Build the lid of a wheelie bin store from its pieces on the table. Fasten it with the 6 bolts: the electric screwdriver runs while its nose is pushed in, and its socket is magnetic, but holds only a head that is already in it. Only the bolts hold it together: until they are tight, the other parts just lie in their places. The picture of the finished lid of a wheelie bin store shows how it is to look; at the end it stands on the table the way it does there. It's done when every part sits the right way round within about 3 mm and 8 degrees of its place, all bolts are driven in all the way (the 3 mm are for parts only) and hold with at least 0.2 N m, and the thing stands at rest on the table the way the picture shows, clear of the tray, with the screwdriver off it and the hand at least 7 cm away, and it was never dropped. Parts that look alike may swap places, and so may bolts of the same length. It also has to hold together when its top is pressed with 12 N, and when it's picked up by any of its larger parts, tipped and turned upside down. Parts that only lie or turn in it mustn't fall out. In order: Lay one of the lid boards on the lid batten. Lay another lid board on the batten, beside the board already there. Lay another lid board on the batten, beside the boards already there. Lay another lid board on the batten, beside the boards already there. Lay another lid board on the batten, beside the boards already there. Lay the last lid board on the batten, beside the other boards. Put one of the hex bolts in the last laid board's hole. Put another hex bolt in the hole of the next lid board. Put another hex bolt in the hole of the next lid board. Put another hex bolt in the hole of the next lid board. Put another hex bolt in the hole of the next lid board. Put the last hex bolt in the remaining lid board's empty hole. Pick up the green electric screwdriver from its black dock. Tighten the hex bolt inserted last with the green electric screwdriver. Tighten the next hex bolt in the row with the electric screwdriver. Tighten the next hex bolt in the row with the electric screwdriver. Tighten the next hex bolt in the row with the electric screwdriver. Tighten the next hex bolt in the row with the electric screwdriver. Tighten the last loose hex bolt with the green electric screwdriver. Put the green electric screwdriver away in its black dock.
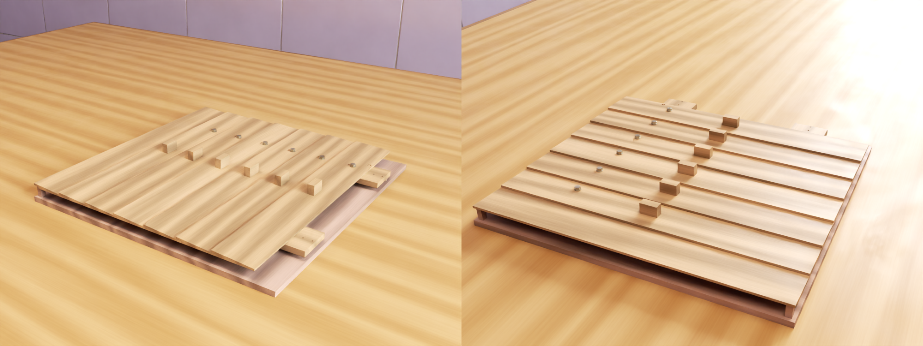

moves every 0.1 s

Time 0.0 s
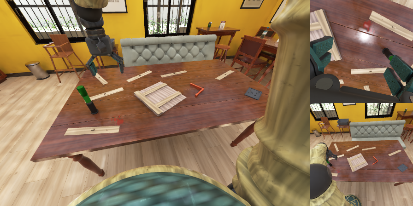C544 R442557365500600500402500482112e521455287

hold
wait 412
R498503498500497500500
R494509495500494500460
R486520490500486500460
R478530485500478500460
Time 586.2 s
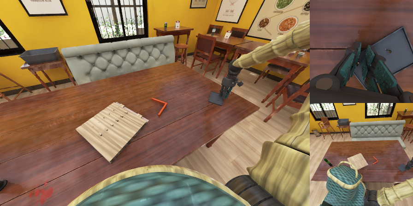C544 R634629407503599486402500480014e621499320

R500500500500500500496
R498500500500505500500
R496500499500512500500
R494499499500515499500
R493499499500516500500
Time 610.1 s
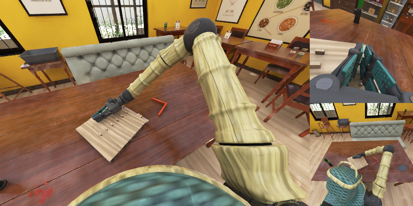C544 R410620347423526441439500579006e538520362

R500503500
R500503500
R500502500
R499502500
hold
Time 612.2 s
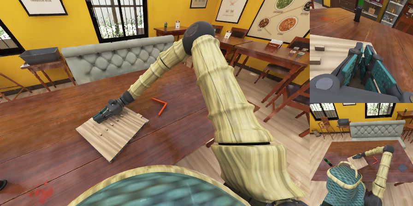C544 R411623347423526441439500579006e538523363

hold
hold
hold
hold
R500500499500500500514
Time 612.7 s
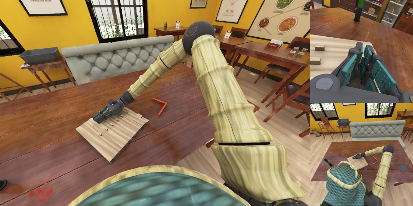C544 R411623347423526441439500579006e538523363

R500500499500500500509
hold
hold
hold
hold
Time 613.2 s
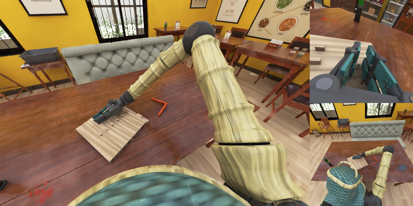C544 R411623347423526441439500579015e538523363

hold
hold
hold
hold
hold
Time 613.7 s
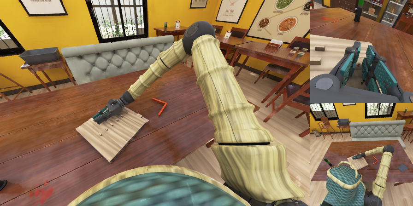C544 R411623347423526441439500579015e538523363

hold
hold
hold
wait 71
R500498500
R501493501
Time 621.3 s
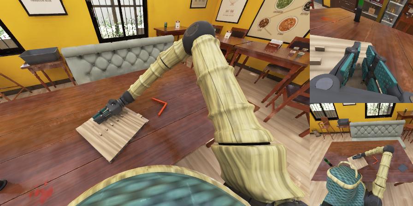C544 R411622347423526441439500579015e538522362

R504486502
R510476504500501499500
R519471507501501498500
R532478510503502496500
R542490511505504494500
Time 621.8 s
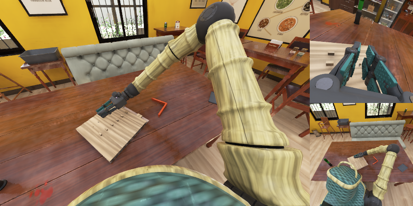C544 R422611350423531445442500581015e546511357

R548497511505505493500
R550499511505505493500
R551500512505504492500e525470478
R550502512505504491505
R549502512505505491500
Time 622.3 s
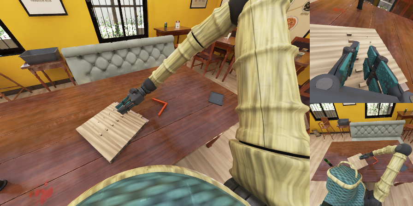C544 R449611356423546456450500587020e563496346

R550502513505505492500
R551501513504504492500
R550501512504504491500
R550501513504505490500
R550502512504505490500
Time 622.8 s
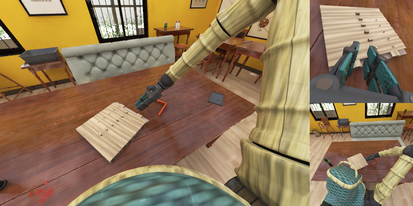C544 R476612363427560467459500591020e574484333

R550503512504504491500e504479476
R549502512504504491500
R550502512504505490500
R551501512504505490500
R552501512503505490500
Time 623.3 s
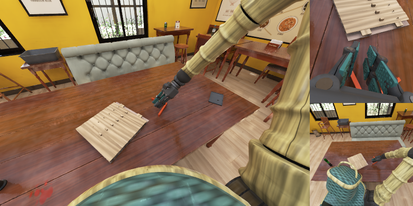C544 R503612369435573478468500595020e577474321

R551500512503505490500
R550501513503505490500
R549502514503504490500
R550502515502504490500
R551501514502505490500
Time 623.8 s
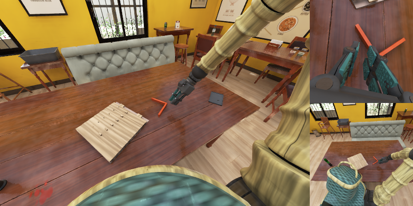C544 R531613375447584487476500597020e576468313

R550502513502505490500
R549503514502505490500
R550503515502505490500
R551502515502505490500
R551502515502505489500
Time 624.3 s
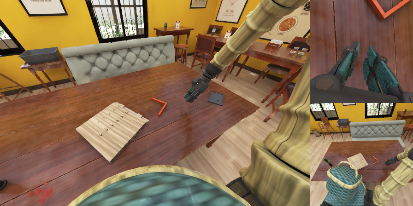C544 R558614382460592494486500599020e574466311

R551503515501505489500
R552503515501505490500
R552502514501505490500
R551502513501505489500
R549502514501505489500
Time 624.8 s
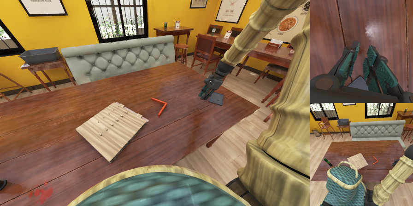C544 R583615388475597498495500600020e570468315

R549502516501505490500
R551504516500505490500
R550506516500505490500
R545510515500505490500
R535518511500504492500
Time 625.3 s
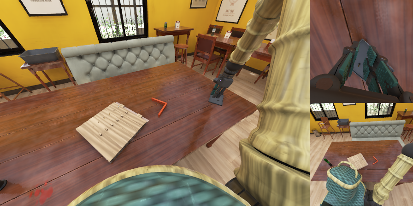C544 R611619397493600500505501600020e568475325

R523525507500502494500
R511524504
R504517502
R500508500
hold
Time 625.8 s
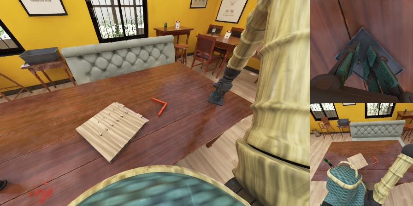C544 R615628398496600500506501600020e570482332

hold
hold
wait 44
R500500500500500500494
R500501500
R500503500500499500500
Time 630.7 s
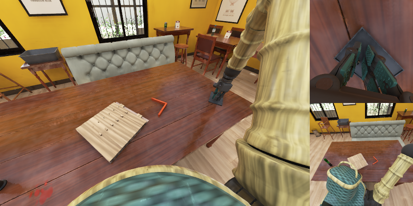C544 R615628398496600500506501600014e570482332

R499503499
R499503499
R500502500
R500502500
R500502500
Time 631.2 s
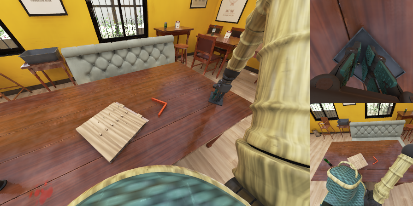C544 R615630398496600500505501600014e571483333

R499502499
R500499500
hold
R500500500
R499500499
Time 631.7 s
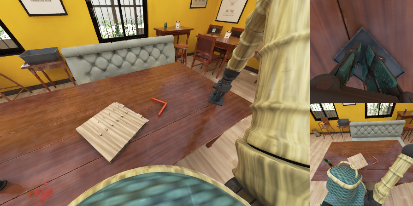C544 R615630398496600500505500600014e571483333

hold
hold
R500500500500500500486
hold
hold
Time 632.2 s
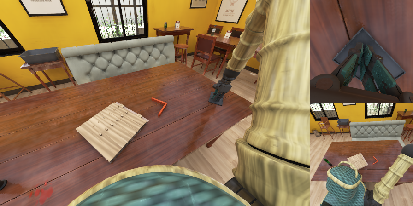C544 R615630398496600500505500600006e571483333

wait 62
R499498500
R500492500
R498483499
R492471498500500501500
R483466495500499502500
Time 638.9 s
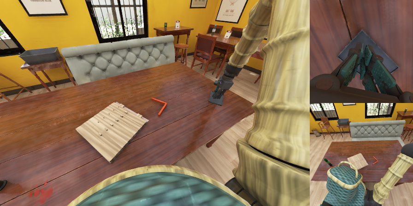C544 R613621397495600500505500600006e568479329

R468471490500497505500
R457481486500497507500
R452490485500497508500
R450495484499496509500
R450497484499496510500
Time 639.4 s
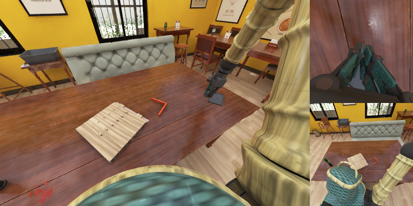C544 R589614390483598499499500600006e564469318

R451497485499496510500
R450497484500497509500
R449497483500497509500
R449497483499496509500
R449498484499496510500
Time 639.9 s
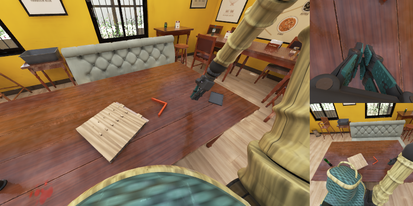C544 R562612382468595497492500600006e565464310

R450499485499496510500
R450499485499497509500
R450499485498497509500
R449499485498496509500
R450499485499496510500
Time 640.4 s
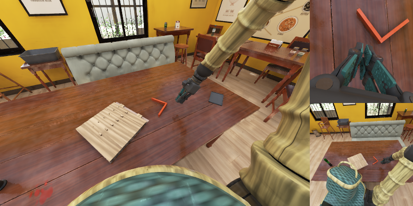C544 R535612374454588493485501599006e568463308

R450499485499497510500
R450499485498497509500
R450499486498496509500
R449499485498496509500
R450499484498497510500
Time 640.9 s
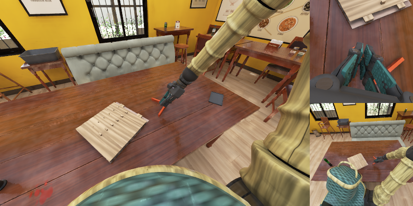C544 R508611367441580486478501598006e571466312

R450499484498497510500
R450498485498497509500
R450498485498497509500
R450498485498496509500
R451499486497496509500
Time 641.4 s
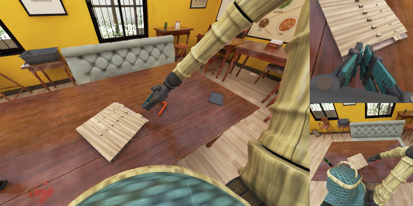C544 R481610359431569479471500596006e573473321

R451499487497497509500
R451499487497497509500
R451499486497497509500
R450500486497497509500
R449501485497497510500
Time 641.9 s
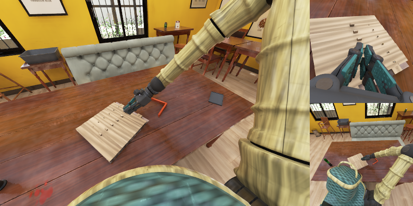C544 R454610352423557471465500594006e571484334

R451501485497497509500
R452500486497497509500
R451499485496497509500e484531527
R451499485496497509500
R450500486496497509500
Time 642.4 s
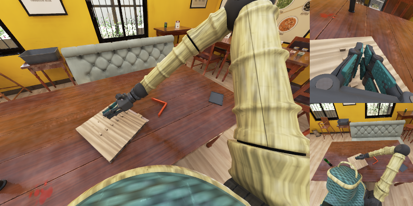C544 R428610344418542462459500591006e562499349

R450501487496497508500
R451502488496497508500
R455505490497498508500
R468514493497499506500
R481521496498499504500
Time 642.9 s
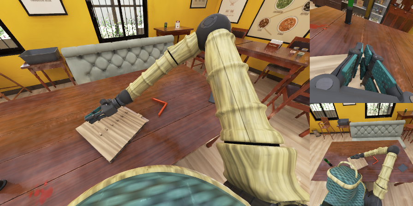C544 R406614339415530456454500589006e549518361

R491521497499500502500
R497516499
R500508500
hold
hold
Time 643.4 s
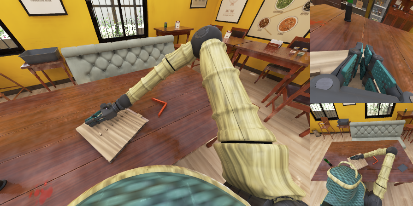C544 R405619338415529456454500589006e547526364

hold
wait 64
R501500500
R501501501
R501503501
R500504500
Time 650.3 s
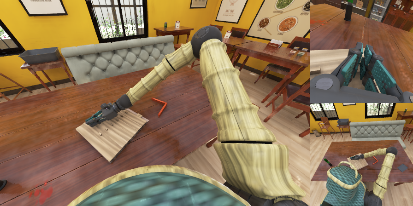C544 R405620339415529456454500589006e547526365

R499504499
R499503500
R500502500
R500502500
hold
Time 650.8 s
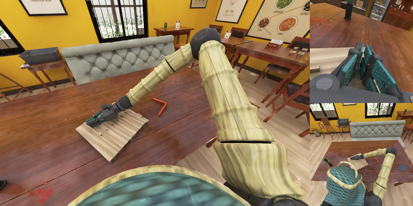C544 R405622339415529456454500589006e547528365

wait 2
R500501500
hold
R500501500
R500501500
R500502500
